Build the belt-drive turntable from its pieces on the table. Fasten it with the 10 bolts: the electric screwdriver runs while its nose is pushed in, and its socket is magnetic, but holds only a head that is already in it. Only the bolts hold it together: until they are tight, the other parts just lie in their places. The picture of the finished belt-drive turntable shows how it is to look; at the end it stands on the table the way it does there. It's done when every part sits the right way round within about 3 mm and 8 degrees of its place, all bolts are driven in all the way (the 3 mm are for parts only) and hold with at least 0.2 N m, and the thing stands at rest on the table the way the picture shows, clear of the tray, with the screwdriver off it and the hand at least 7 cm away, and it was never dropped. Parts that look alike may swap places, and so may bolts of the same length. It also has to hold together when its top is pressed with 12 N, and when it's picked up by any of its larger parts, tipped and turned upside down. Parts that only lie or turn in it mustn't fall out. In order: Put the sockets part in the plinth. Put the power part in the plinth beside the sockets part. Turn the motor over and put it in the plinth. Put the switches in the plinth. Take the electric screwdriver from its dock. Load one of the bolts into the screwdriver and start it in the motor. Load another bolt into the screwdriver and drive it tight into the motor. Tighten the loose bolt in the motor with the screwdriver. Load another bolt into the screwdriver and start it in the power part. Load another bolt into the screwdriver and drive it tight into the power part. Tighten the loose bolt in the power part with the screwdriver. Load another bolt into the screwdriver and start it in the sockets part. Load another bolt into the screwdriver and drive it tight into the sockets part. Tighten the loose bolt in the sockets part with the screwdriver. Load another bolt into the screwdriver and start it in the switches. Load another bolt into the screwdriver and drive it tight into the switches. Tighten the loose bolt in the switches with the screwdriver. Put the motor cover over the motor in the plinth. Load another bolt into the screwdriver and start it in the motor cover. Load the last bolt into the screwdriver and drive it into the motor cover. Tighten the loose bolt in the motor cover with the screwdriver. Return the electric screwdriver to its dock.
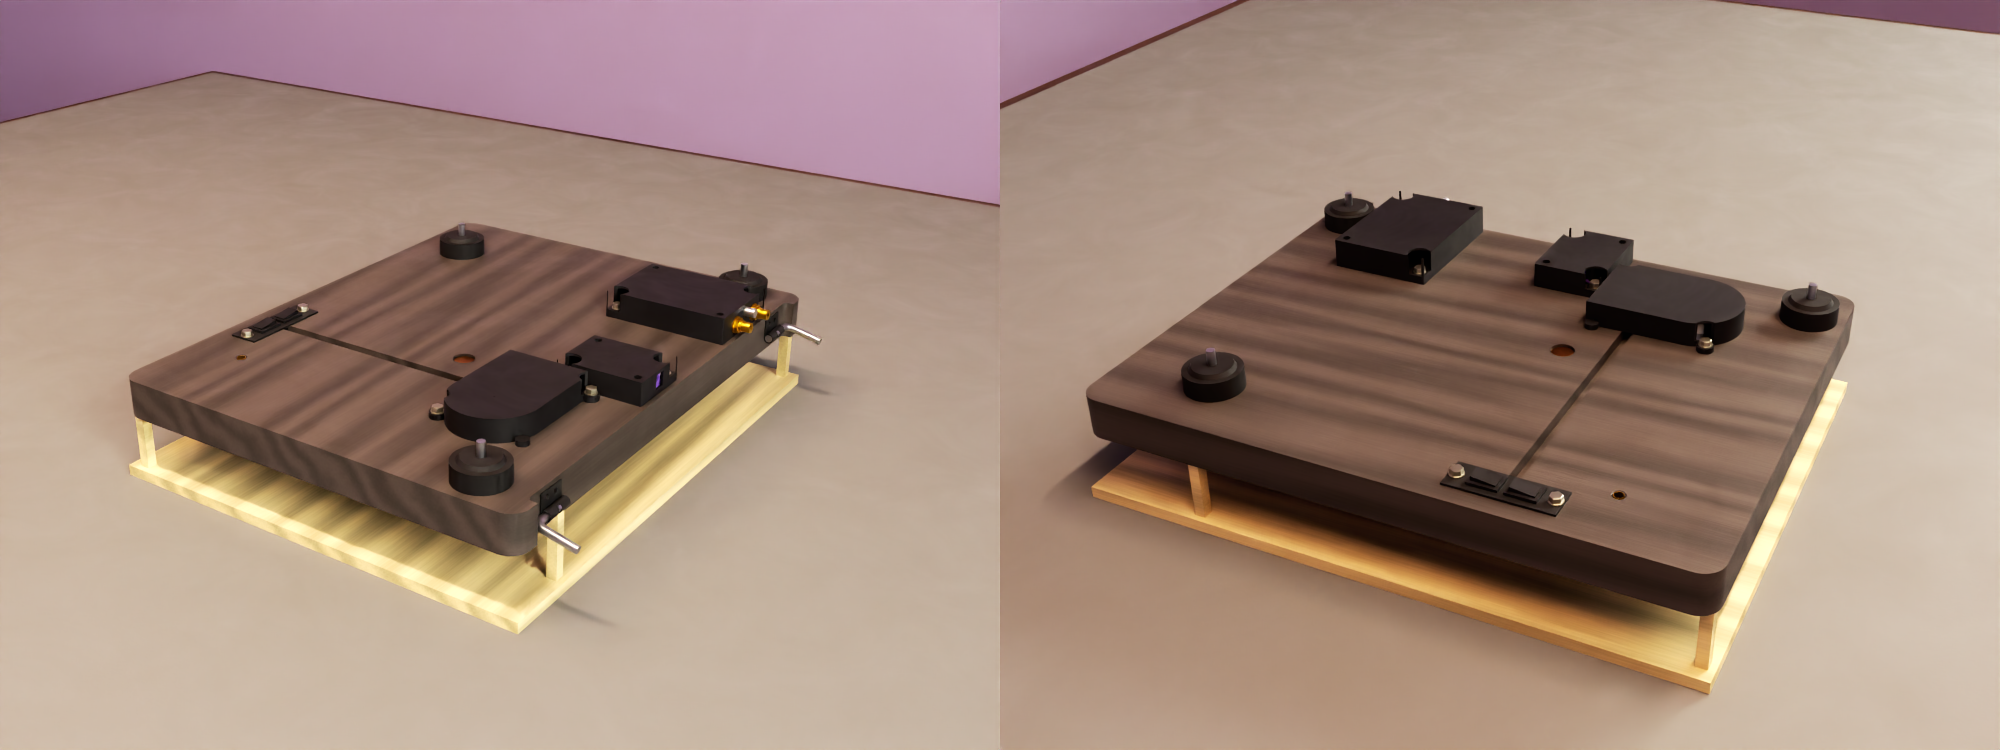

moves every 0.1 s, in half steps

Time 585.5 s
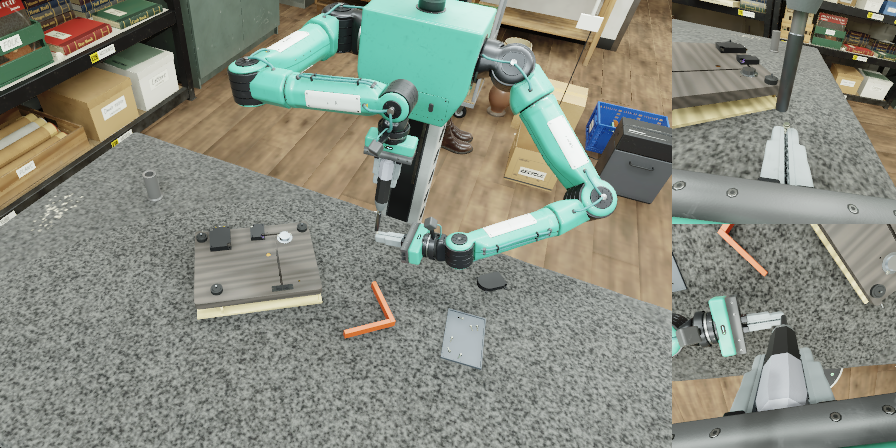C544 R541678473500600500405500532032e459638514 L541725474411522539540500592001e676692482

hold
hold
L498498502
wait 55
L498496500
L497490495
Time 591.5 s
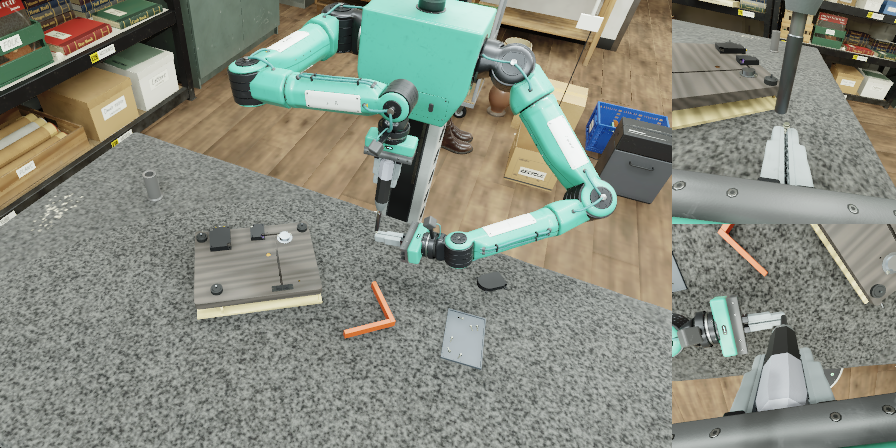C544 R541678473500600500405500532032e459638514 L541725474411522539540500592001e676692482

L494484491
L494486493
L498488498
L500488500
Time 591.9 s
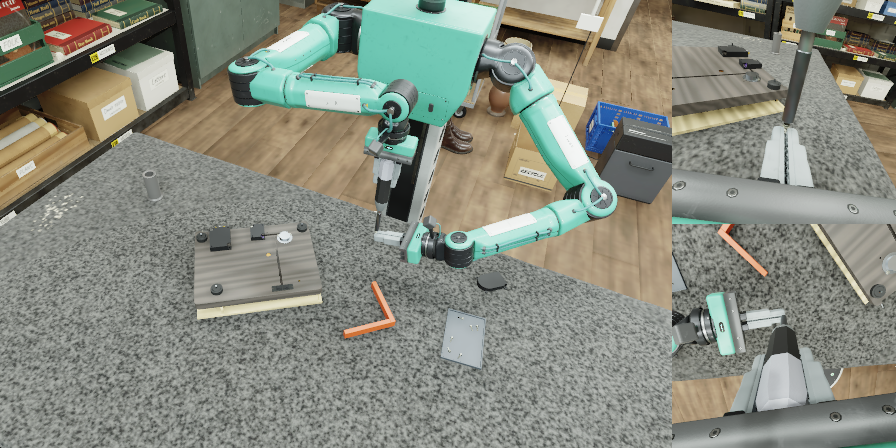C544 R541678473500600500405500532032e459638514 L540723472411522539540500592001e676691481

L500486500
L498488502
L497486503
L495484505500500502500
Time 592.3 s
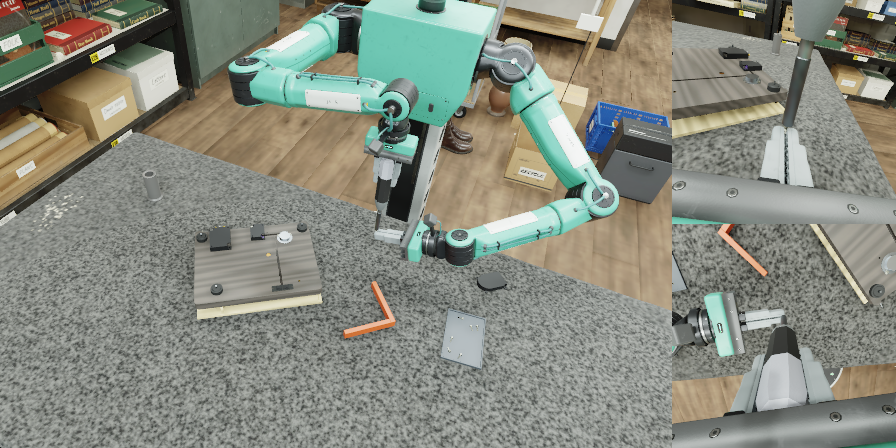C544 R541678473500600500405500532032e459638514 L540721472411523539540500592001e676690480

L495484505
L497486505
L498492502
L500500502
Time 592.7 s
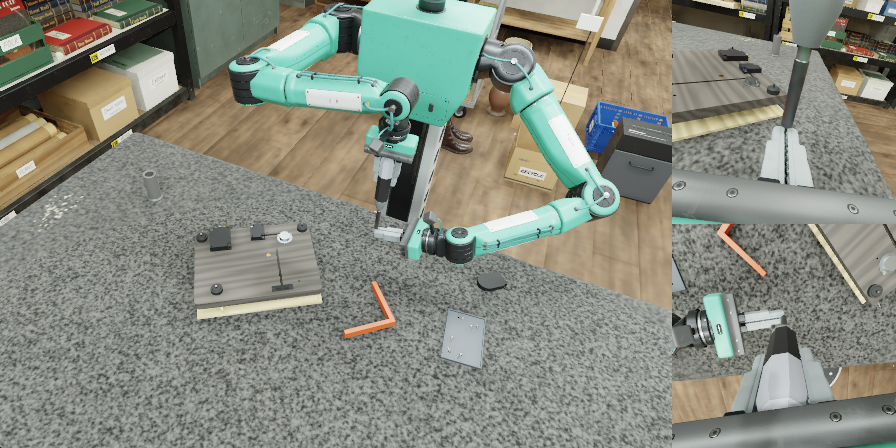C544 R541677473499600501405499532031e459637514 L540720472411523539540500592001e676689480

L500504502
L500504502
hold
hold
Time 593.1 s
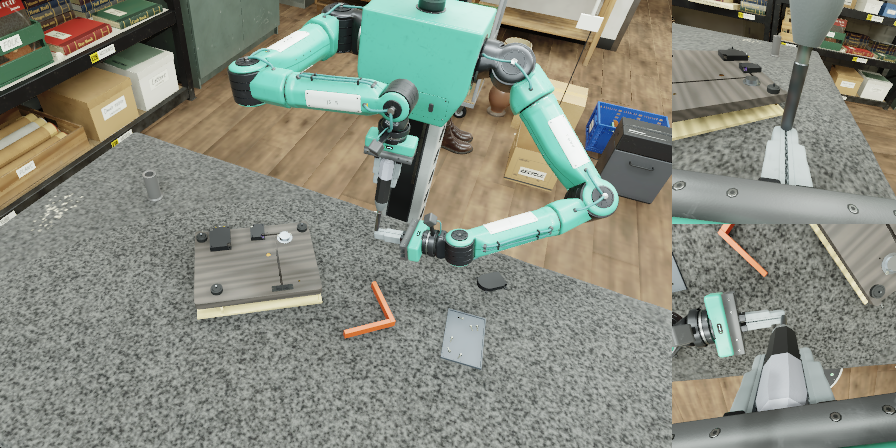C544 R541678473500600500405500532032e459638514 L540721472411522539540500592001e676690481

L498498502
hold
hold
hold
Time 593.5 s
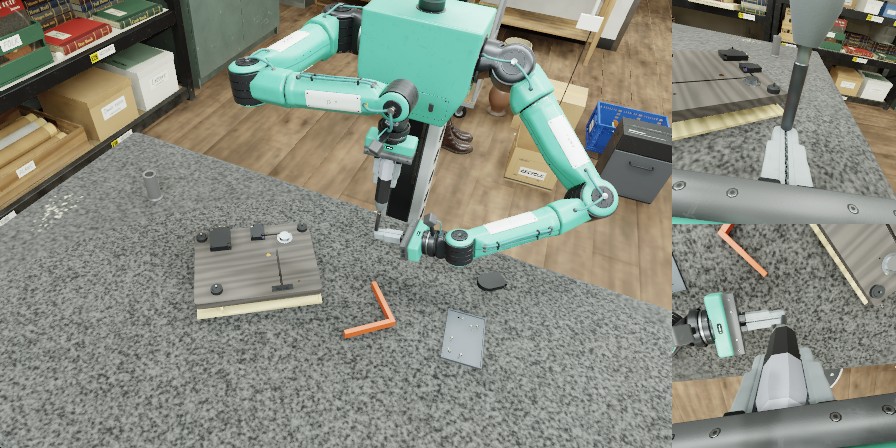C544 R541678473500600500405500532032e459638514 L540721472411522539540500592001e676690481

hold
hold
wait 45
L498500502500500500514
L498500502500500500508
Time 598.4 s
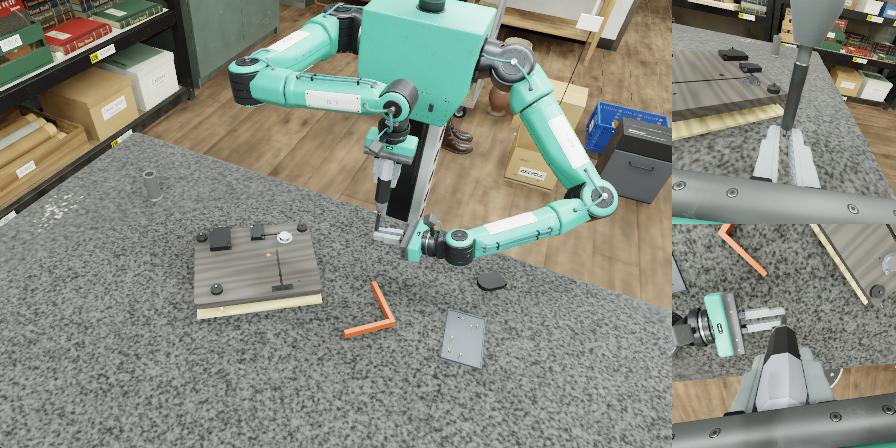C544 R541678473500600500405500532032e459638514 L540721472411522539540500592015e676690481

hold
hold
hold
hold
L502498502
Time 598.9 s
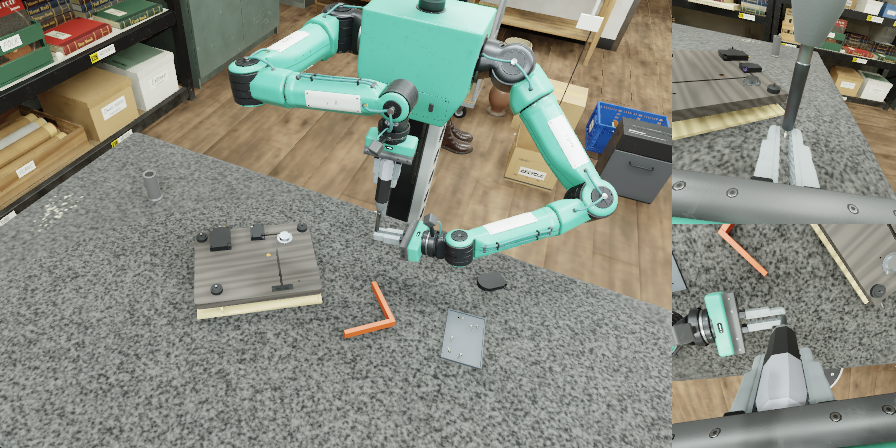C544 R541678473500600500405500532032e459638514 L540721472411521539540500592009e676691481

L514496497
L528494489496500499500
L544500478480504501500
R498496502 L555504469459512501500
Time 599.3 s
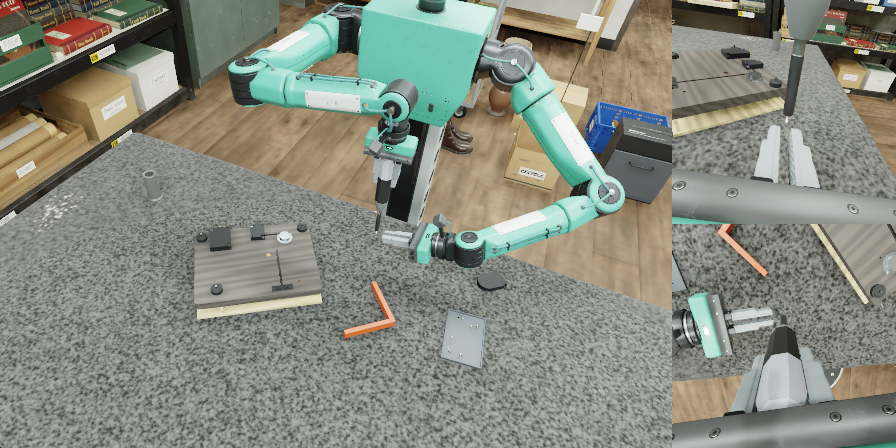C544 R541678473500600500405500532032e459638514 L547721468411525539542509590009e679688482

R486498503 L550510468441518501500
R468500505 L538510469432522499500e515470486
R442502507 L531512473430526499500
R420504510 L528512471430530499500
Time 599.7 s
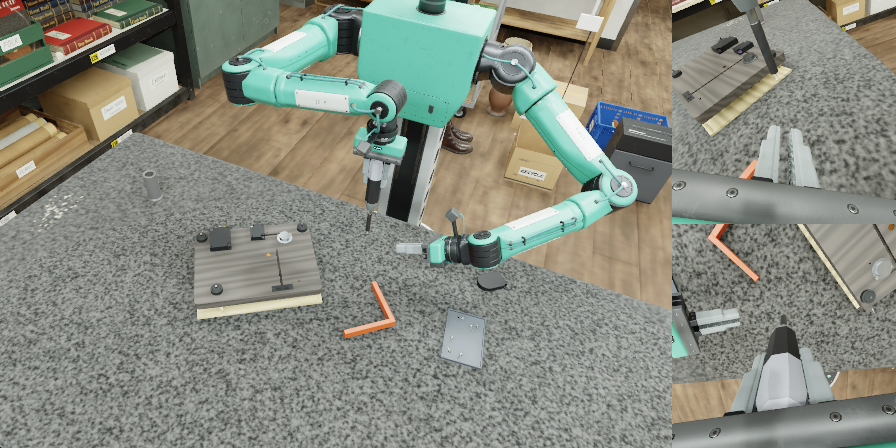C544 R533679473500600500405500532032e454639517 L556724461418543537555548568009e684683481

R404506511e434504552 L531512473432534499500
R396506511 L531510473434536497500
R394506510 L533512472436538496500
R393508508 L533512474438542496500
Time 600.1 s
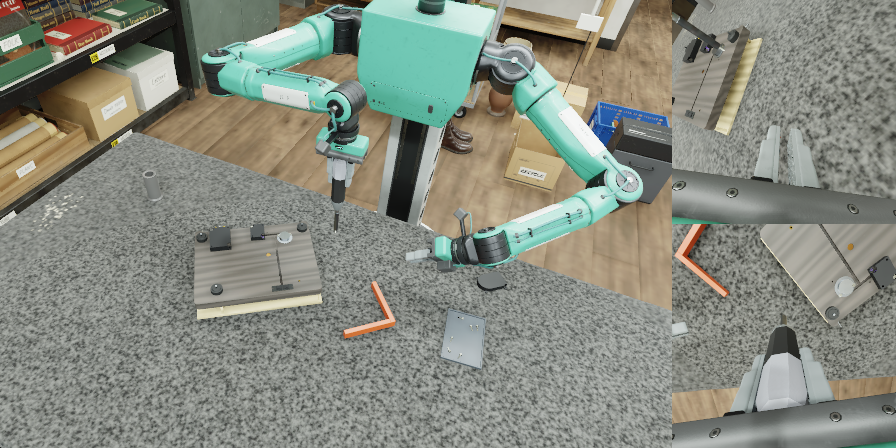C544 R511682475501600500405501532032e440641529 L562727455428562532569569522009e685679479

R395508509 L533514474441544495500e495480487
R398506511 L533514474443548494503
R398508511 L533512472445550492503
R395508509 L533512472447552492496
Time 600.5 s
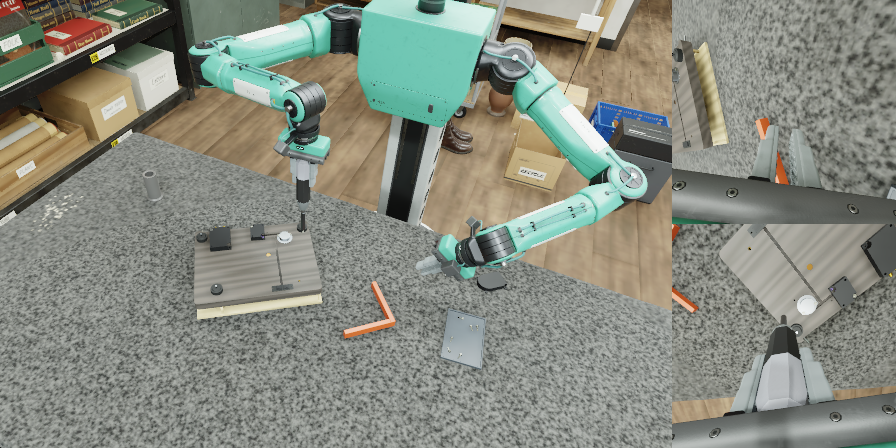C544 R490684476501600500405501532032e429643543 L569730449442577527570564469006e684675477

R395504507e464498559 L534512470449554491500
R399502507 L534512470451556491500
R413502507 L534510470454560488500
R432506507 L534512470458560487500
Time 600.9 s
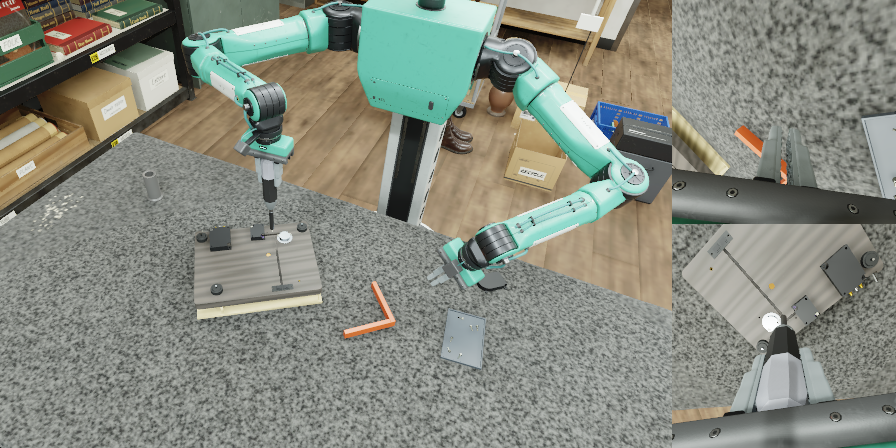C544 R470686477501600500405501532032e422643555 L577733442458588520550541424006e682671475

R457506501 L536508467462562486500
R480514501 L538510469463564484500
R494516501 L537510471465566483500
R499512504 L535510472469566482500
